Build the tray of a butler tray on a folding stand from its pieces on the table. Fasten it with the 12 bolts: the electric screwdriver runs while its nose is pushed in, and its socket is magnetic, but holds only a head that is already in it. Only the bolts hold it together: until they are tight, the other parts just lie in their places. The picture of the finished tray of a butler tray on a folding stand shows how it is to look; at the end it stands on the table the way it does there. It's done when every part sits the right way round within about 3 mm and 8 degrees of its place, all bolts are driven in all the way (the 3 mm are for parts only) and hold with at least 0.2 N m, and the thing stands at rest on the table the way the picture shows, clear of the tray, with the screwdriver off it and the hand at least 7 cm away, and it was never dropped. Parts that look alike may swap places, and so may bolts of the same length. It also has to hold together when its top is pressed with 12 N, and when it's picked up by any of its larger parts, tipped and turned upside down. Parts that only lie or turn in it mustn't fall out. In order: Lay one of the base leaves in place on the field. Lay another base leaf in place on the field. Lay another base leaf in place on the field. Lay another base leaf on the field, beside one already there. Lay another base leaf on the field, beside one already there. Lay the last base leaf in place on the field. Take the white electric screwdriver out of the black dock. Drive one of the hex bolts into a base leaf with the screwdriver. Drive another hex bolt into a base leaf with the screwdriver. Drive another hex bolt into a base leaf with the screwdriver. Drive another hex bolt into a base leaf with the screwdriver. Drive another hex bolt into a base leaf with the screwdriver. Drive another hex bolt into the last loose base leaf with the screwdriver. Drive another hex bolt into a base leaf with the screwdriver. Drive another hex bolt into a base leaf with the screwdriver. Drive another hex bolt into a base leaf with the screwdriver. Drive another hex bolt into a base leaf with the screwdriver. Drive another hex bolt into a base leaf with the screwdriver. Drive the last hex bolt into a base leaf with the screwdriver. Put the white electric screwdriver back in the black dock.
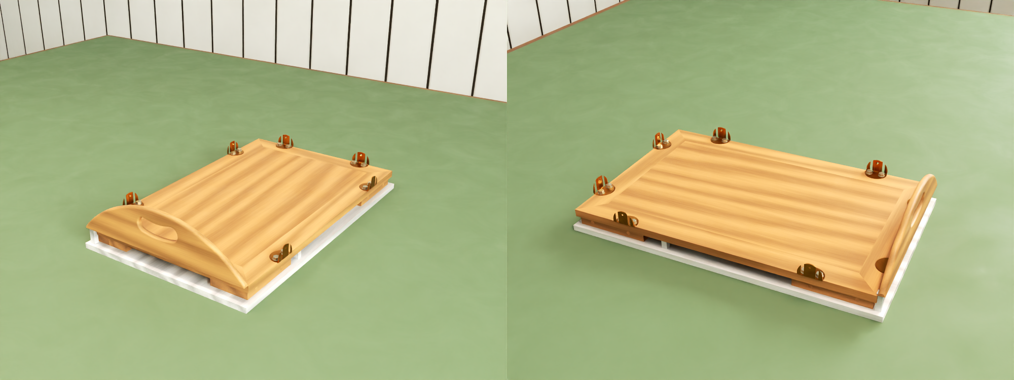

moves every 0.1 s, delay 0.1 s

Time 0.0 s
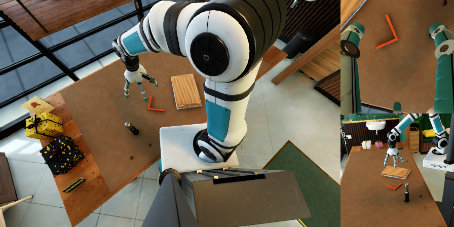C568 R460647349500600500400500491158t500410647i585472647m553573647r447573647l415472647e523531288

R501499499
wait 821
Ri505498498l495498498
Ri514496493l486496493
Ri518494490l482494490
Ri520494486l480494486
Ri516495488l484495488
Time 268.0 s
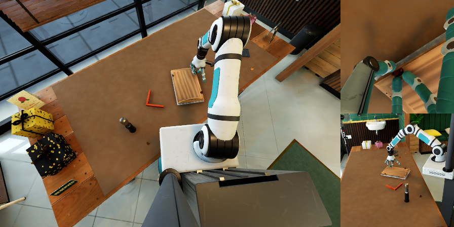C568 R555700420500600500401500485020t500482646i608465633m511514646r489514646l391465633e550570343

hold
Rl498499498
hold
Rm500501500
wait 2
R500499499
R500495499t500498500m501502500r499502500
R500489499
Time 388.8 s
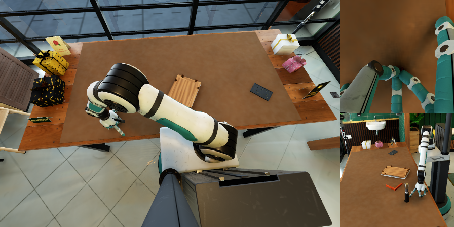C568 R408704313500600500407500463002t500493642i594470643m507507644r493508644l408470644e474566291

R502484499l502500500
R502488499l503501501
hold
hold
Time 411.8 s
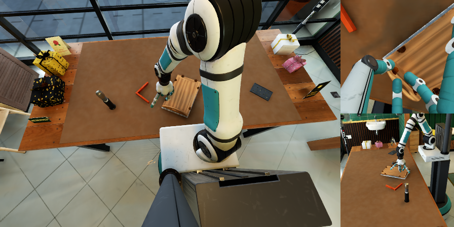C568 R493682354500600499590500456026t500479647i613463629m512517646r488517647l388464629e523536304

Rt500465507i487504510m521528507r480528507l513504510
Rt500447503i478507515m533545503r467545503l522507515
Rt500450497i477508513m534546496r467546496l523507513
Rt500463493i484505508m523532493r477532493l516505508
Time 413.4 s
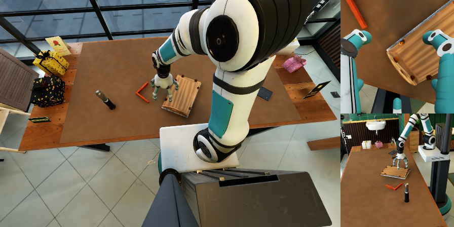C568 R490657354500600499592500461129t500426647i568478647m542558647r457559647l432478647e531529289

R470459498499488500500t500505500i490503500m494491500r506491500l510503500
R461469497500486500500t500507500i489504500m493491500r506491500l511504500
R454479497500485500500t500508500i489504500m493491500r506491500l511504500
R450489496500485500500t500508500i489504500m493491500r507491500l511504500
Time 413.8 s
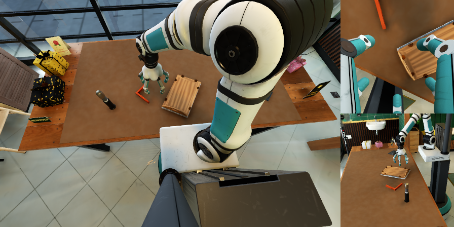C568 R475646353500600499598499479110t500433647i557482647m535549647r464550647l443482647e529529286

R448497495500485501500t500508500i489504500m493491500r507491500l511503500
R448500494500485501500t500508500i489504500m493490500r507491500l511503500
R447499494500486501500t500509500i488503500m493490500r507491500l511503500
R447499494500486501500t500509500i495501500m497496500r506491500l505502500
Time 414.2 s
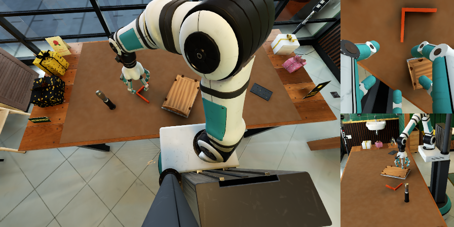C568 R451645351501600499600499501085t500443647i544486647m527538647r472539647l455485647e518533291

R448500495500485501500t500510500i495501500m497496500r503495500l505502500
R448501495500485501500t500510500r502497500l503501500
R447500496500485501500t500501500i498501500l502501500
R448499496500486501500t500507498i489504497m493490497r507491497l511504497
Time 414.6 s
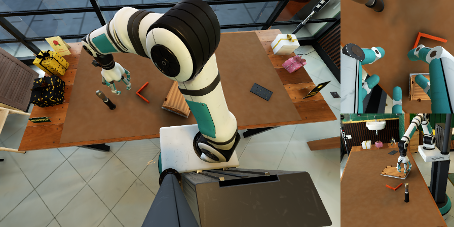C568 R428645350501600499597499524071t500454647i540487647m525534647r475534647l460487647e504541296

R450498495500486501500t500514496i479507493m487482493r513482493l521507493
R452499494500486501500t500520494i474508489m484478489r516478489l526508489
R455501494501486501500t500500501i508497502m505507502r495507502l492497502
R461502495501488501500
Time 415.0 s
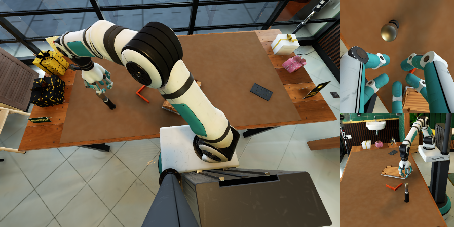C568 R406646348501600499590499544033t500469643i520493640m512517640r488517640l480493640e490552299

R470503496500491501500
R480505498500494501500
R489506499
R495505499l499500500
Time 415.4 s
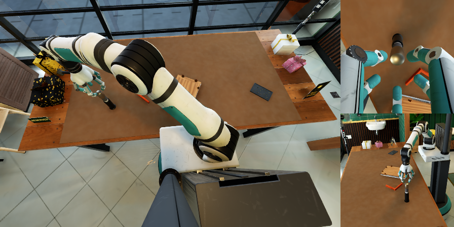C568 R396648347501600500585500553066t500459646i538487646m524533646r476533646l461487646e483560300

hold
hold
hold
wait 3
R501499499500499500500
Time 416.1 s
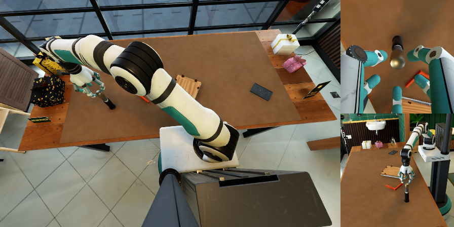C568 R395649347500600500585500552066t500459646i539487646m524533646r476533646l461487646e483561300

hold
hold
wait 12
R502501500
R504506500
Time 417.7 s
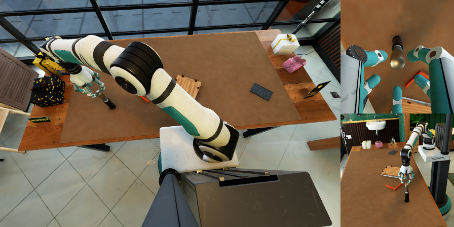C568 R395649347500600500585500553066t500459646i539487646m524533646r476533646l461487646e483561300

R505510500501500500500
R504510500
R503510500
R502515500
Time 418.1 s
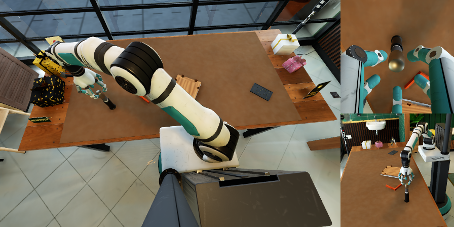C568 R397654348500600500585499553066t500459646i539487646m524533646r476533646l461487646e483561301

R501521500
R501526500
R501528500
R501528500
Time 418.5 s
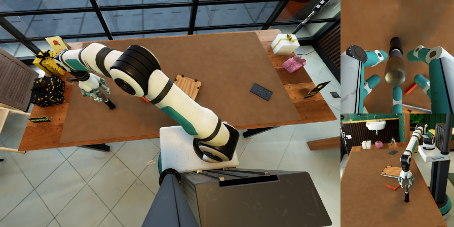C568 R397665348501600500585499553066t500459646i539487646m524533646r476533646l461487646e480565302

R501527500
R501525500
R501521500
R500515499
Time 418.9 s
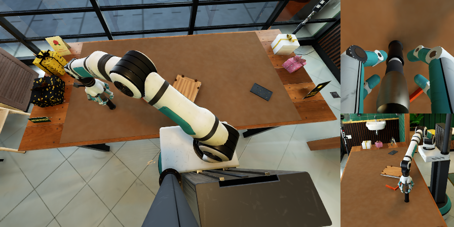C568 R396677348501600500585499553066t500459646i539487646m524533646r476533646l461487646e478570304

R501509498
R501505498
R501503499
R501502500
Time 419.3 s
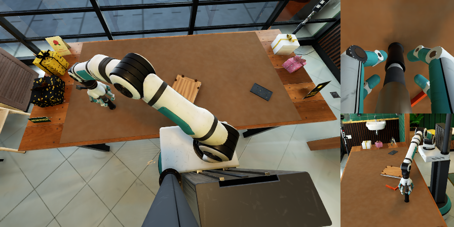C568 R396680348500600500585499553066t500459646i539487646m524533646r476533646l461487646e477572304

hold
hold
Rt500502500i498501500m499498500r502498500l502501500
Rt500506500i495502500m497495500r504495500l505502500
Rt500509500i492503500m495493500r505493500l509503500
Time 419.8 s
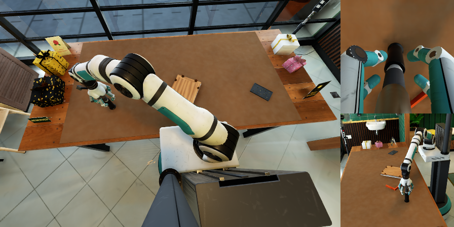C568 R396681348500600500585499553062t500461646i537488646m523531646r477532646l462488646e477572304

Rt500511500i490503500m493491500r506491500l510503500
Rt500506500i494502500m496495500r503495500l506502500
Rt500509497i488504495m492489495r508489495l512504495
Rt500518491i475508487m485479487r516478487l525508487
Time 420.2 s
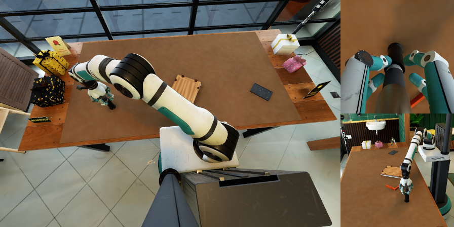C568 R396681348500600500585499553041t500472646i527491646m517523646r483523646l472491646e477572304

Rt500526485i466511478m479471477r521471477l534511478
Rt500520488i476508485m485480484r515480484l527508483
Rt500517491i481506489m490486490r511483488l524506486
Rt500519489i479506486m488484488r512481486l526506483
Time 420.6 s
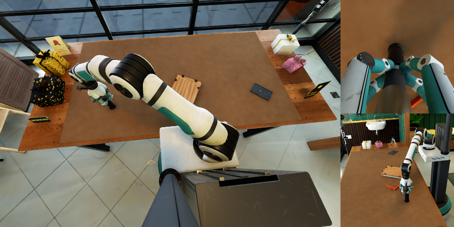C568 R396681348500600500585500553022t500477644i518494641m510513641r490515642l479494643e477572304

Ri478506486m488483487r513480485l527506483
Ri478506485m487483486l527506482
hold
Rr512480484l527505482
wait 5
R501496500i477506485l528505482
R501493500
R501488500l528504482
R502483500
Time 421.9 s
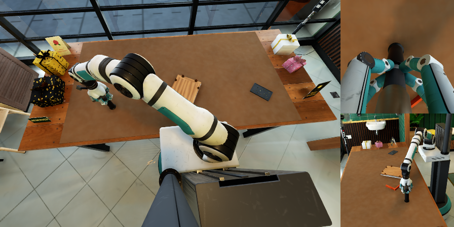C568 R396680348500600500585499553022t500478643i517494642m509513641r490514642l479494643e477571304

R502477499r511480485
R502471498i477505485
R501466499
R501462500
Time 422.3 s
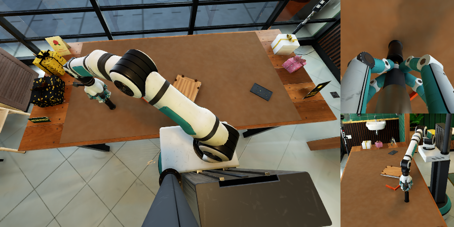C568 R397670348500600500585500553022t500477644i517494642m509513641r490514642l479494643e480566302

R501460501
R500461499
R501467498
R501474497
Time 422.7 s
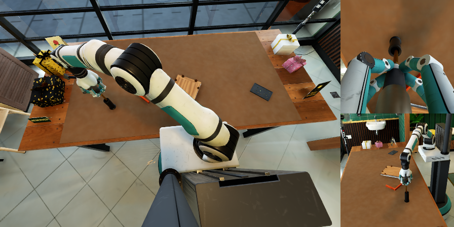C568 R396654348500600500585500553022t500477644i517494642m509513641r490514642l479494643e483561301

R501483498
hold
hold
hold
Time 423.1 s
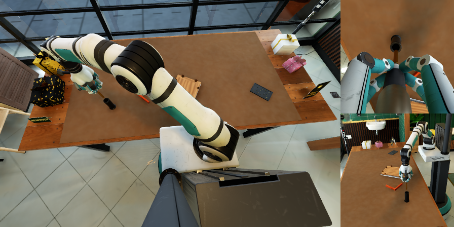C568 R396648348500600500585499553022t500477644i517494642m509513641r490514642l479494643e483560300

Rt500520488i477505484l529504481
hold
Rr511480485
hold
Rm488484486
hold
Rr510480485l529503481
hold
hold
hold
Ri477504484
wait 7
Rl530503480
hold
hold
hold
hold
Rm489484487
hold
hold
hold
hold
Rr509480486
Ri477503484
hold
Rt499521488
Rm489485487
hold
hold
hold
Rt499521487
hold
hold
Rt499521487l531503479
Rt499521487
Rt499521487
Rt499521487
Rt499521487
Rt499521487
Rt499521487
Rt499521487
Rt499521487
Rt499521487
Rt499521487
Rt499521487m489485488
Rt499521487
Rt499521487
Rt499521487
Rt499522487
Rt499522487
Rt499522487m490485488
Rt499522487
Rt499522487i476502485
Rt499522487
Rt499522487i476502484r508480487
Rt499522487
Rt499522486
Rt499522486
Rt499522486
Rt499522486l532502478
Rt499522486
Rt499521487
Rt499521487
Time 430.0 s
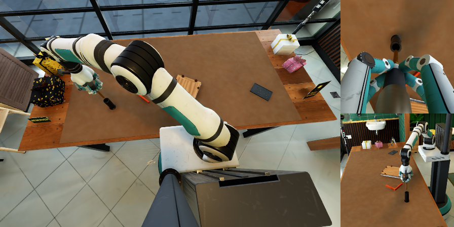C568 R396648348500600500585499553022t500477644i517494642m509513641r489514642l479493643e484560300

Rt499521487m490486488
Rt499522487l531503479
Rt499522486
Rt499522486l532503478
Rt499521487
Rt499521487
Rt499522487l531502479
Rt499522486 B495493500
Rt499521487 B486481500
Rt499521487l532503478 B477470499
Rt499521487i476502484 B473464499
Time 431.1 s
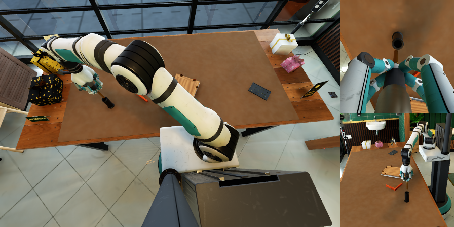C568 R397648347500600500585499553022t500477644i517494642m509513641r489514642l479493643e483559301

Rt499522487 B474465500
Rt499522487l531502479 B480474500
Rt499522487 B490488500
Rt499521487
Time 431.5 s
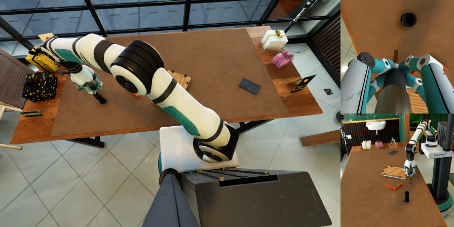C568 R395648348500600501585500553022t500477644i517494642m509513641r489514642l479493643e481561301

Rt499521487l532502478
R502497501t499521487
Rt499522487
Rt499522487m491486489l531502479
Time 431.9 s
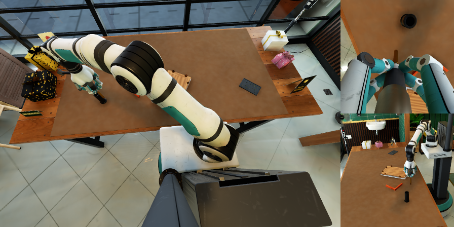C568 R396648348500600500585500553022t500477644i517494642m509513641r489514642l479493643e484560300

Rt499521487i476501484
Rt499521487
Rt499521487l532502478
Rt499521487
